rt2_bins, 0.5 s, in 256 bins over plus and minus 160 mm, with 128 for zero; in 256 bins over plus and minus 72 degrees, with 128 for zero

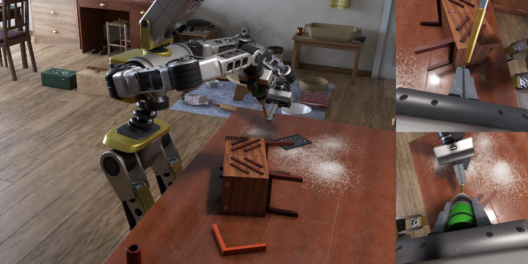R 399 128 325, 0 58 -81, 100 0 0, 37. L 401 232 194, 0 -75 -66, -100 0 0, 2. Base. Camera 987 -1352 885, -45 79 -41, 86 50 2

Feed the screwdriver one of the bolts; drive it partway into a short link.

0 128 128 129 128 128 128 255 128 128 128 128 128 128 255 128 128 128
